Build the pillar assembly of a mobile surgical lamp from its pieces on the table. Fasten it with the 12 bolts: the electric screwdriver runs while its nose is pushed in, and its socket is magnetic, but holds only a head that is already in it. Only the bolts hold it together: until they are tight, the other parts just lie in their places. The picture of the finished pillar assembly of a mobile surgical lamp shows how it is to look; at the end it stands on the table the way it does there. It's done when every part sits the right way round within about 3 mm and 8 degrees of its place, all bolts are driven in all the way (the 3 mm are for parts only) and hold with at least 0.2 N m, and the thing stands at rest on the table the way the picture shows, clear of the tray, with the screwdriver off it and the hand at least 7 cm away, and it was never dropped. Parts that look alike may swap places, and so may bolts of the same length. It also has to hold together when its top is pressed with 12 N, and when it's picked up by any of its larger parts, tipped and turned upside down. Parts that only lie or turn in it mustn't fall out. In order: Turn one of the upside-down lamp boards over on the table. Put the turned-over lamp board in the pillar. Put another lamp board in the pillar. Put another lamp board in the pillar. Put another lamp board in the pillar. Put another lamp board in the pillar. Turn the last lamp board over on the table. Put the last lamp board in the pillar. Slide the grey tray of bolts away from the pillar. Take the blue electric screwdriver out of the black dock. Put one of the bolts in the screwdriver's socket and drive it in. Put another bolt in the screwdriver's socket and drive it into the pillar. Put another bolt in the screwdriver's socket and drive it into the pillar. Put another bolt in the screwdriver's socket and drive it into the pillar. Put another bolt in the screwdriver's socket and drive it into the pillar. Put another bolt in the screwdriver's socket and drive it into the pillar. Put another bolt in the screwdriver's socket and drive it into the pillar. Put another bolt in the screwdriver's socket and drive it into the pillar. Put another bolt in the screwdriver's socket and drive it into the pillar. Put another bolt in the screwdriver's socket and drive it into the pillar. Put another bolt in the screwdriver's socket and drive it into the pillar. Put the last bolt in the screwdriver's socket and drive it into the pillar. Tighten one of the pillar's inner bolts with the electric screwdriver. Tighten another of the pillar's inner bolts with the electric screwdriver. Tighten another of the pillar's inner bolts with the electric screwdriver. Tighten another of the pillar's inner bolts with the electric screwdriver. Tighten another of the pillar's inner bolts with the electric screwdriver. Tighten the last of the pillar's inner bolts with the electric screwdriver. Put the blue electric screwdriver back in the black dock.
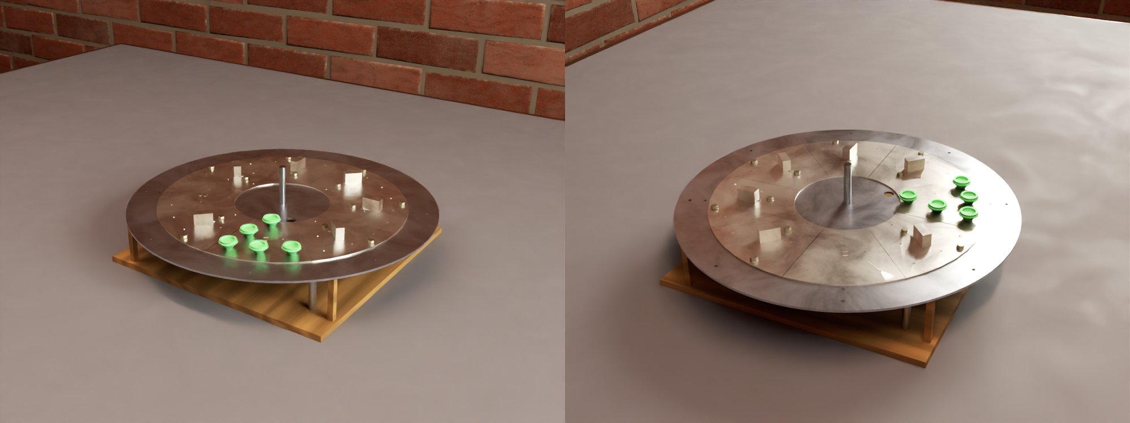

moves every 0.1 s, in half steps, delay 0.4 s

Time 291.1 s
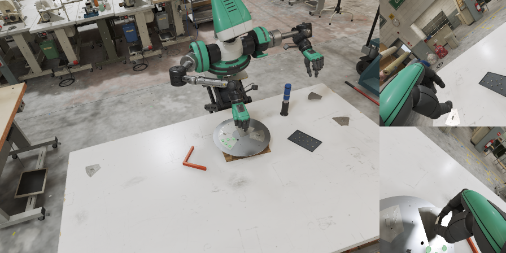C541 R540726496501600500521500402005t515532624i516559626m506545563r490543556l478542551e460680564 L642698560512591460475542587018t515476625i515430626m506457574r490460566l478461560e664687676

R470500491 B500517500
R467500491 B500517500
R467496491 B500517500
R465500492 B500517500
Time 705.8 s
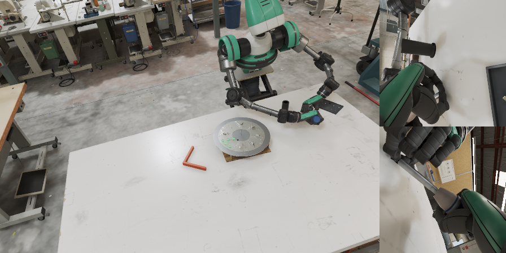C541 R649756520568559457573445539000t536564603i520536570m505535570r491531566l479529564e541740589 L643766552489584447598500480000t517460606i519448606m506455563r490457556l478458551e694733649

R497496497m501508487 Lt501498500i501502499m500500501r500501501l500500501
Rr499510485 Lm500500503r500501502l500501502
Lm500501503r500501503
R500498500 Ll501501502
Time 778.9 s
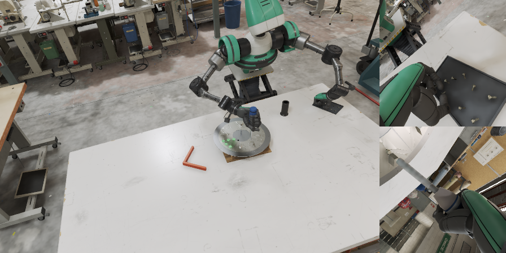C541 R552716482518507402597517519000t536564603i520537570m505535570r491531565l479530563e484723597 L669766571500600500531500405003t517466606i518440607m506457574r490460566l479461559e691708625

L500504500i500505500
R500498500m501508488 Lt500503500i500501500
Lt500501499i500502499m500500499r500500499
Lt501499498i501503498m500500497r500500497l500500498
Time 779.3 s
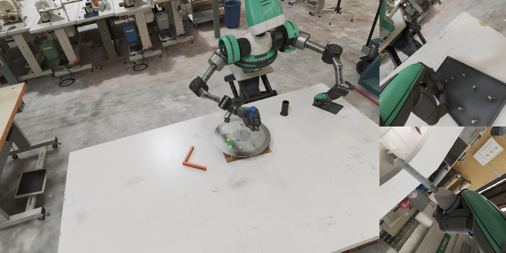C541 R552716482518507402597517519000t536564603i520537570m505535570r491531565l479530563e484723597 L669766572500600500531501405000t517463606i519444608m506457574r490460566l479461559e691707625

Lt501496498i501505498m500500497
Rl500510484 Lt501496498m500500497r500500497l501500497
Lt500496499i500504499m500500497r500500497
Rm500508488 L500500500m500500497r500500497l501499498e502492499
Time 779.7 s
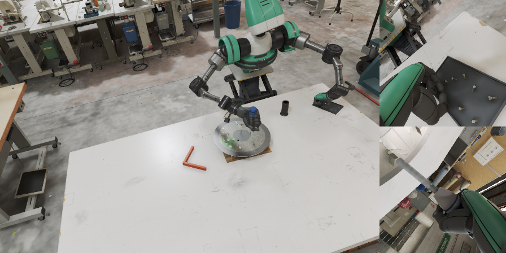C541 R552716482518507402597517519000t536564603i520537570m506535570r491531565l479530563e484723597 L669766572500600501531501405000t517463606i519446607m506457574r490460566l479461559e691707625

L500500500t500495498i501504498m500500497r500500497l500500498
Li501505498m500500497l500500498
Lm500500497r500499497l500500498
Rm499508488 Lm500500497l500499498
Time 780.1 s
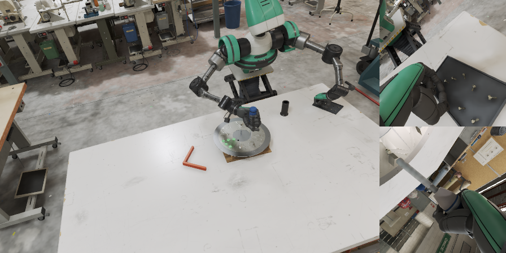C541 R552716482518507402597517519000t536564603i520537570m506535570r491531565l479530563e484723597 L669766572500600500531501405000t518461605i519448606m506456569r490460562l479460556e691707625

Rl499509484 Li501505497m500499498l500499498
Lm500499498r500499498
Lm500499499l500499499
Ri502508487 Lr499499499
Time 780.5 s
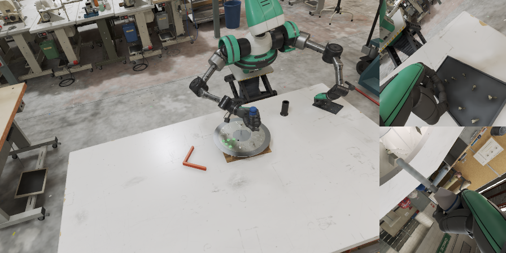C541 R552716482518507402597517519000t536564603i520537570m506535570r491531565l479530563e484724597 L669766571500600500531501405000t518461605i519448607m506456566r490460559l479460554e691706625

Lr499498499
R504494502 L501500502
R518484506506498498500e499486493 L500492500500498500500r500499500
R537476511512496495500 L499484498498496501500e503484500
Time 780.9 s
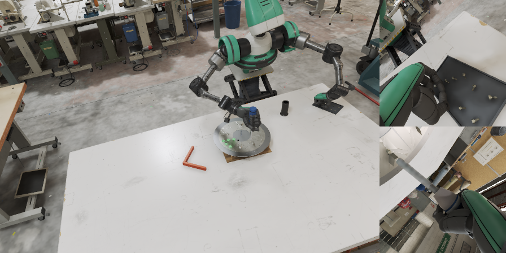C541 R552716482518507402597517519000t536564603i520537570m505535570r491531565l479530563e484724597 L669766571500600500531501405000t518461605i520448607m506455563r490458556l478458551e691706625

R564486517519492492500m500509488 L493480495497490505500
R583506522528488487500 L488484492494484508500e507488505
R593520522534484485500 L484492487493478511500
R595526520536484483500i501508487 L480496485492474512500
R596530519536484483500 L476500484491470515500
